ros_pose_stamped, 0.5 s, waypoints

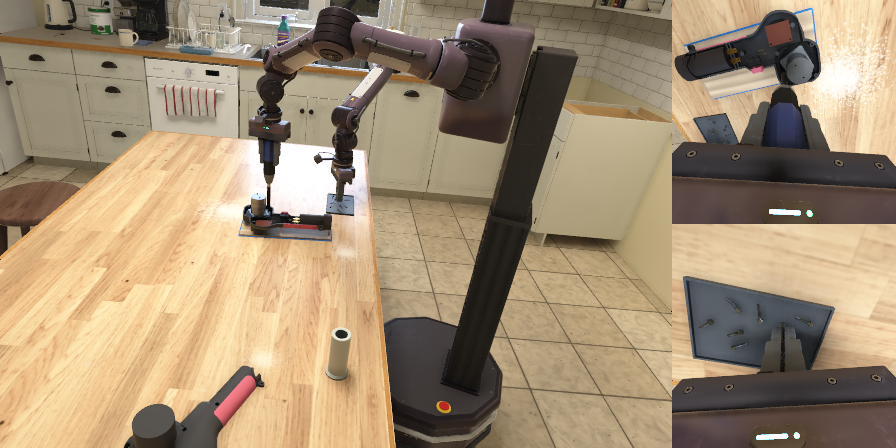R 445 -86 15, 0 0 -100, 59 -81 0, 2. L 588 171 208, 0 -3 -100, 100 8 0, 32. Base. Camera -16 1325 725, 27 -83 -48, -93 -36 9
right_pose: {position: {x: 0.4447, y: -0.0859, z: 0.0150}, orientation: {x: -0.950, y: -0.311, z: 0.002, w: 0.000}}
right_gripper: {position: 0.0019}
left_pose: {position: {x: 0.5879, y: 0.1713, z: 0.2085}, orientation: {x: 0.678, y: 0.735, z: -0.011, w: 0.012}}
left_gripper: {position: 0.0322}
base: {forward: 0.0000, left: 0.0000, turn_left: 0.000}

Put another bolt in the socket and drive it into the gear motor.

right_pose: {position: {x: 0.4436, y: -0.0857, z: 0.0134}, orientation: {x: -0.950, y: -0.312, z: 0.002, w: 0.001}}
right_gripper: {position: 0.0004}
left_pose: {position: {x: 0.5880, y: 0.1707, z: 0.2075}, orientation: {x: 0.678, y: 0.735, z: -0.010, w: 0.011}}
left_gripper: {position: 0.0000}
base: {forward: 0.0001, left: -0.0001, turn_left: 0.000}
